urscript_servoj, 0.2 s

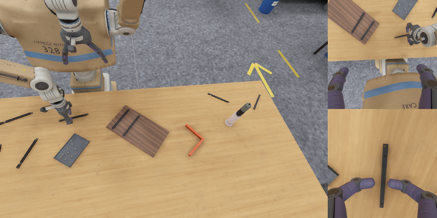R joints 107 -6 -121 102 -55 8 6, 317 -53 783, -1 0 -100, -98 -19 1, 22, tips 0 -21 130, 0 17 131. L joints 152 13 -92 105 -84 58 -86, 260 114 1129, 0 0 -100, 0 -100 0, 126, tips 0 75 146, 0 -74 147. Torso joints 427. Base. Camera 782 276 1637, -47 19 -86, 17 98 12
servoj([1.8684, -0.1112, -2.1192, 1.7783, -0.9569, 0.1407, 0.0991]) # right
rq_move(212) # right
set_thumb([0.000, -0.021, 0.130]) # right
set_index([0.000, 0.017, 0.131]) # right
servoj([2.6474, 0.2211, -1.6110, 1.8323, -1.4657, 1.0207, -1.4937]) # left
rq_move(0) # left
set_thumb([0.000, 0.075, 0.146]) # left
set_index([0.000, -0.074, 0.147]) # left
set_torso([0.427])
set_base([0.000, 0.000, 0.0000])

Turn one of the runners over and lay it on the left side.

servoj([1.8692, -0.1139, -2.1202, 1.7799, -0.9587, 0.1339, 0.1021]) # right
rq_move(216) # right
set_thumb([0.000, -0.020, 0.130]) # right
set_index([0.000, 0.016, 0.130]) # right
set_base([0.000, 0.000, -0.0001])
